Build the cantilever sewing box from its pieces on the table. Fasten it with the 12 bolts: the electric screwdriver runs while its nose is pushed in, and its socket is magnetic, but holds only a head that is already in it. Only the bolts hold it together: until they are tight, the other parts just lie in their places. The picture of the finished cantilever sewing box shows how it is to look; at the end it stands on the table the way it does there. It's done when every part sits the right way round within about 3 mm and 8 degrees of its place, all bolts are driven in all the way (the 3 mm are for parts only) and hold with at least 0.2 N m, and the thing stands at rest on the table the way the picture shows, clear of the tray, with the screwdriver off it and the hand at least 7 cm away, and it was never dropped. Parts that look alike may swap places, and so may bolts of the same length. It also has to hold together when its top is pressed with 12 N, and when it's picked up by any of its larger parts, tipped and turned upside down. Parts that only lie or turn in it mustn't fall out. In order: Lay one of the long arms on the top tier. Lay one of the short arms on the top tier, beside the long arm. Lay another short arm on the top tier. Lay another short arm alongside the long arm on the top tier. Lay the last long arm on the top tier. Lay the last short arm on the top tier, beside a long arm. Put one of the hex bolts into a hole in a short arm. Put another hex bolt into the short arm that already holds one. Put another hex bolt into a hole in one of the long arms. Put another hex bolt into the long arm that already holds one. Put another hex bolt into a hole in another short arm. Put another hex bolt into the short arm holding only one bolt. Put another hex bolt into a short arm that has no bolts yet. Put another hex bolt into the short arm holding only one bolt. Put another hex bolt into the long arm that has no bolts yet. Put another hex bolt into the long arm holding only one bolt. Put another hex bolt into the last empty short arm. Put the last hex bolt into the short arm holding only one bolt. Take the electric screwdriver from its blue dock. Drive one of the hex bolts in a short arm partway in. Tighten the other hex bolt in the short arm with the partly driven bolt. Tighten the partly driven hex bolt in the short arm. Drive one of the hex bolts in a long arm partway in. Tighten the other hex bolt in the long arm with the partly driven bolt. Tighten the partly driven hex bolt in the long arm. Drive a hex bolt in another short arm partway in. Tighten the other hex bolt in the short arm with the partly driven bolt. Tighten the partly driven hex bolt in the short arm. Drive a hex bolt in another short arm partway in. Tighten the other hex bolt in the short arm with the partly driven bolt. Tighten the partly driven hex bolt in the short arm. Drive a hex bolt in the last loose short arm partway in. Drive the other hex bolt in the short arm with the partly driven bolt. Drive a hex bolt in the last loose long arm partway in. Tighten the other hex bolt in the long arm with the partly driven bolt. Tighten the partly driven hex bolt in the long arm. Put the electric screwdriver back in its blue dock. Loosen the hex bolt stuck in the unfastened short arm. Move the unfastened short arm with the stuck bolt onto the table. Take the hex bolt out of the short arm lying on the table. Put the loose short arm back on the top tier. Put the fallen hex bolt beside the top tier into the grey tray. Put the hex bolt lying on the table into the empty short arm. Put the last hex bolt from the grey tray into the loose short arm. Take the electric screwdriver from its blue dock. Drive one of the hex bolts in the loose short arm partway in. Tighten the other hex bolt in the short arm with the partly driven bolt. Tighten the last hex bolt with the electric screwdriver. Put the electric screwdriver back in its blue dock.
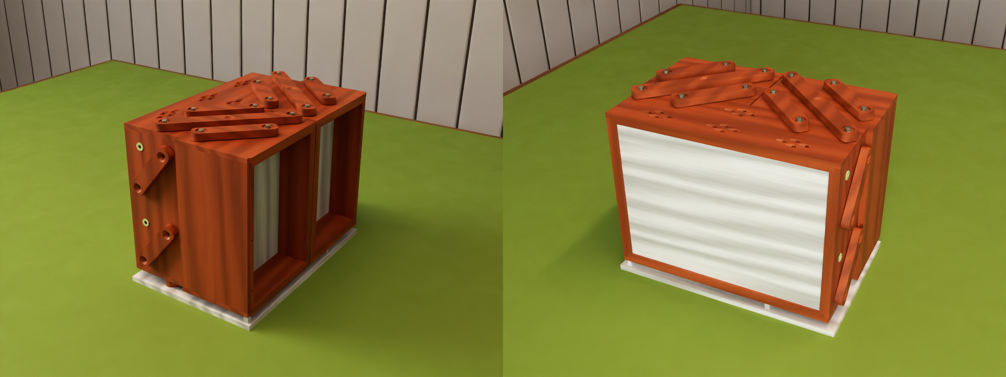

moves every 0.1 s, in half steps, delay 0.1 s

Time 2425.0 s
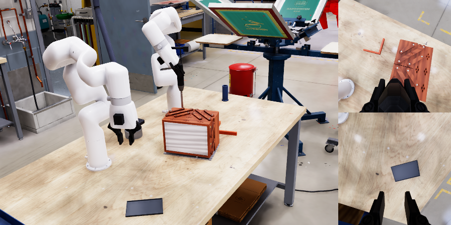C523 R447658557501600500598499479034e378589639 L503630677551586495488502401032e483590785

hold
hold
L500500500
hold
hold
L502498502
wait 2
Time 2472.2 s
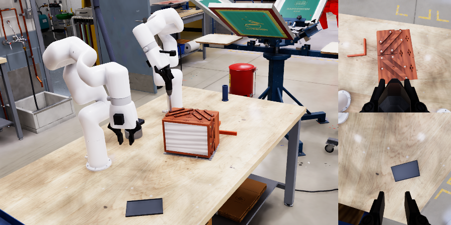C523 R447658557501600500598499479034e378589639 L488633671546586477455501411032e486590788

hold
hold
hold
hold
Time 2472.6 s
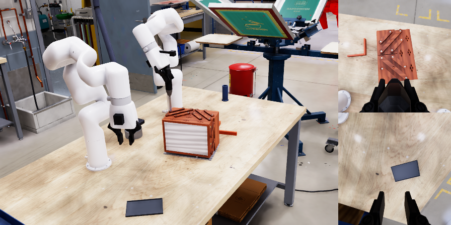C523 R447658557501600500598499479034e378589639 L488633670546586477455501411032e486590788

L502512502
hold
hold
hold
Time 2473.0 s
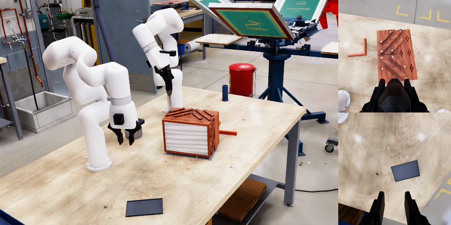C523 R447658557501600500598499479034e378589639 L488633670546586477455501411032e486590788

hold
hold
hold
hold
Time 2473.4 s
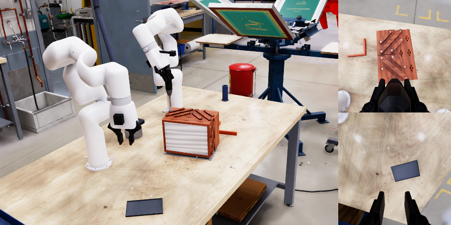C523 R447658557501600500598499479034e378589639 L488633670546586477455501411032e486590788

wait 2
L500506500
L500500500
L500498498
L500498498
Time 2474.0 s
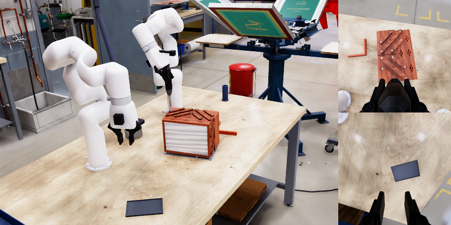C523 R447658557501600500598499479034e378589639 L488632670546586477455501411032e486590788

L500498498
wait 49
L500498500
L502488500
L504474500
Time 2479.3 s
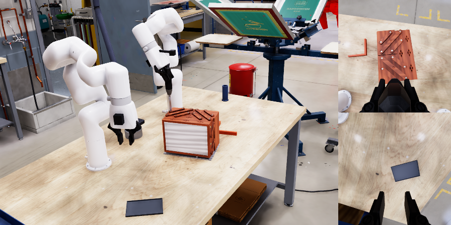C523 R447658557501600500598499479034e378589639 L488632670546586478455501411032e486590787

L510462503
L523462510500500500500
L554476523
L575482529
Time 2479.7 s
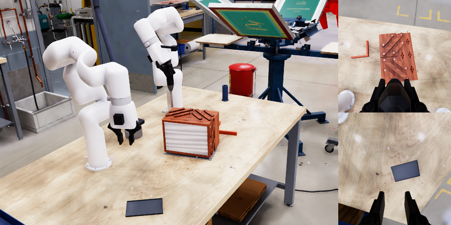C523 R447658557501600500598499479034e378589639 L491626671546586478455502411032e486590787

L571492529
L546496522
L523496512500500500500
hold
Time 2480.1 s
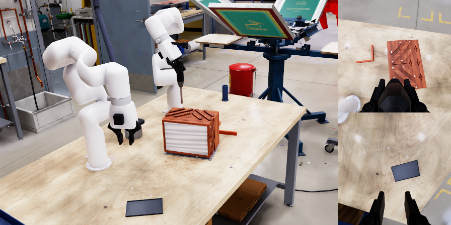C523 R446658557501600500598499479034e378589639 L504625677546586478455501411032e487593794

hold
hold
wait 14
L500500500
L498506500
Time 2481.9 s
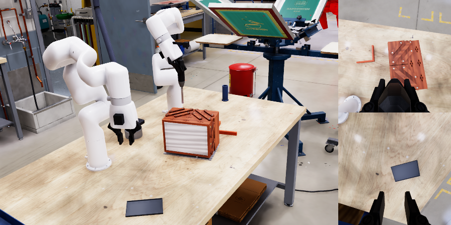C523 R447658557501600500598499479034e378589639 L504625677545586478455501411032e487593794

L496512500
L494516501
L494516501
L498512500
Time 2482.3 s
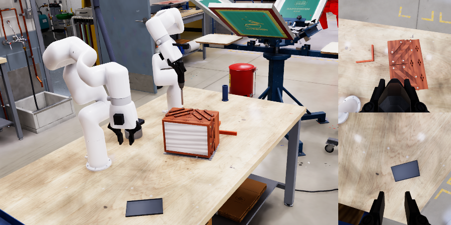C523 R447658557501600500598499479034e378589639 L504627677545586478455501411032e487593795

L500508500
L500506500
L500506502
hold
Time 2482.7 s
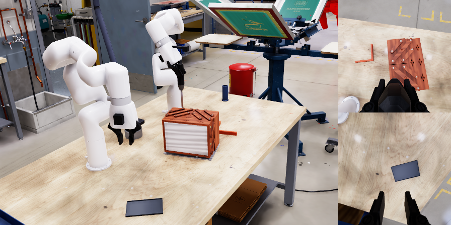C523 R447658557501600500598499479034e378589639 L504629677545586478455501411032e487593795

L500502500
hold
L498502500
hold
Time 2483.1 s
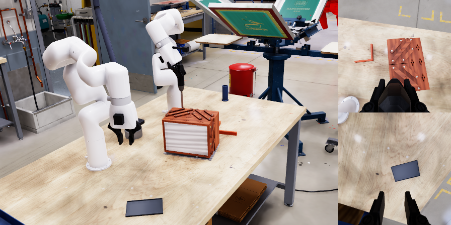C523 R447658557501600500598499479034e378589639 L504630677545586478455501411032e487593796

L498502500
hold
L500502500
hold
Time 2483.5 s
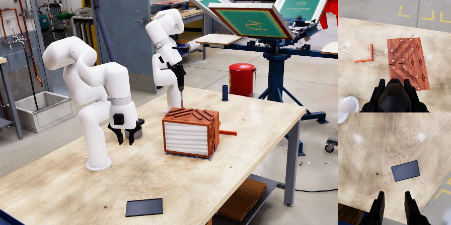C523 R447658557501600500598499479034e378589639 L503631677546586478455501411032e487593796

hold
hold
hold
L500500500
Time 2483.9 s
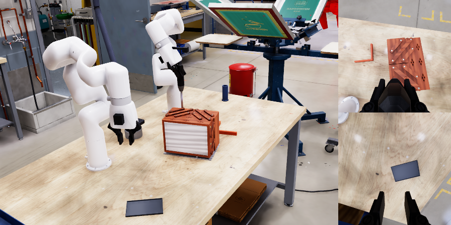C523 R447658557501600500598499479034e378589639 L503631677546586478455501411032e487593796

hold
hold
L500498500
hold
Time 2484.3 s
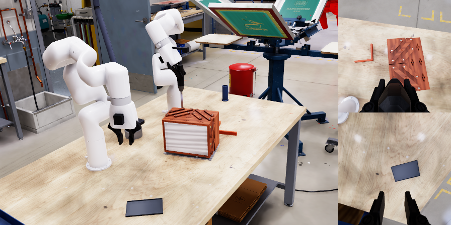C523 R447658557501600500598499479034e378589639 L503631677546586478455501411032e487593796

hold
hold
hold
hold
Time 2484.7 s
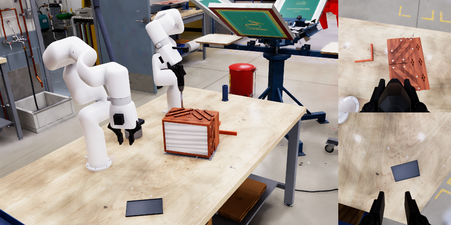C523 R447658557501600500598499479034e378589639 L503631677545586478455501411032e487593796

hold
L500500500
L502504502
L502510504
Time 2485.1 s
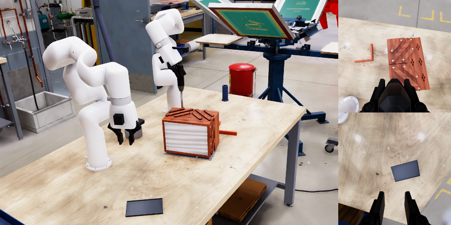C523 R447658557501600500598499479034e378589639 L503631677545586478455501411032e487593796

L502514504
L502516504
L502514502
L502516502
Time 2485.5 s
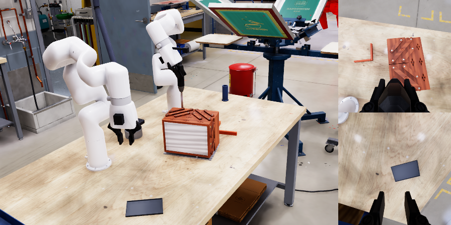C523 R447658557501600500598499479034e378589639 L504631677545586478455501411032e487594796

hold
hold
hold
hold
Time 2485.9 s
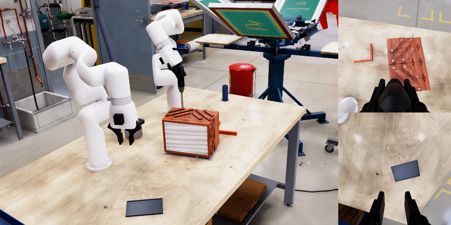C523 R447658557501600500598499479034e378589639 L504632677545586477455500411032e487594797

hold
hold
hold
hold
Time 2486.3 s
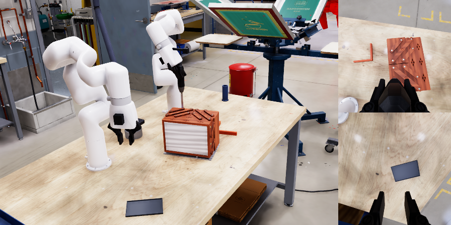C523 R447658557501600500598499479034e378589639 L504632677545586477455500411032e487594797

hold
L502512502
hold
hold
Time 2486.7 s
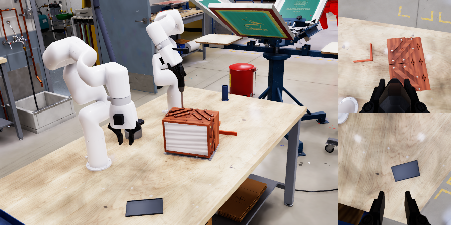C523 R447658557501600500598499479034e378589639 L504632677545586477455500411032e487594797

hold
hold
hold
L500510502
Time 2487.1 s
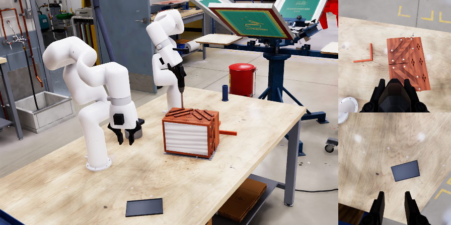C523 R447658557501600500598499479034e378589639 L504632677545586477455500411032e487594797

hold
L500512502
hold
hold
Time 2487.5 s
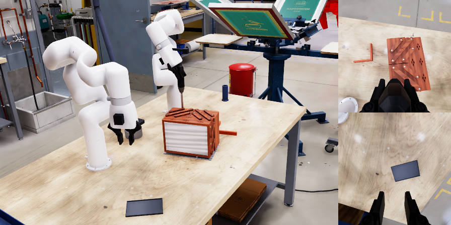C523 R447658557501600500598499479034e378589639 L504633677545586477455500411032e487594797

L502510502
hold
hold
hold
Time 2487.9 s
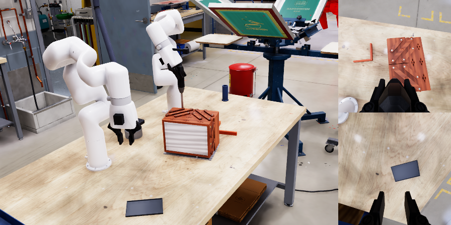C523 R447658557501600500598499479034e378589639 L504633677545586477456500410032e487594797

hold
hold
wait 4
L502504500
L500498500
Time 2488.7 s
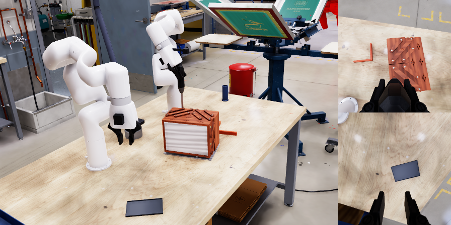C523 R447658557501600500598499479034e378589639 L504633677545586477455500411032e487594797

L500496498
L500496500
hold
hold
